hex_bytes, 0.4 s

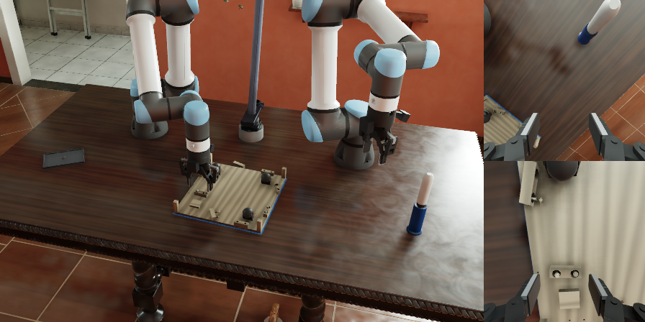R -135 1017 1364, 0 100 0, 93 0 -38, 62. L 380 779 1198, 0 100 1, 43 1 -90, 63. Camera 1075, 0 56 83, 100 -1 0

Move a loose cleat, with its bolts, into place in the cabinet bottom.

80080283A80080080045680180080080080080043F
